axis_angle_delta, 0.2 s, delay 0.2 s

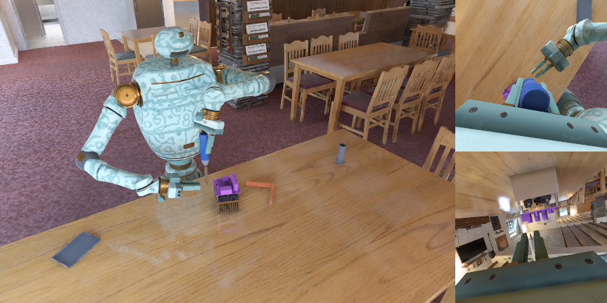R 460 -102 151, 25 94 -23, -97 26 -1, 13. L 474 -66 322, 12 -32 -94, -94 -35 0, 32. Base. Camera 1409 -492 930, -74 42 -52, 50 86 -2

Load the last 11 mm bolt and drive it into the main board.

right position: 0.3 -3.4 4.2; rotation: -0.70 -0.61 0.38 18.1
left position: 2.2 2.9 0.4; gripper: 0.0
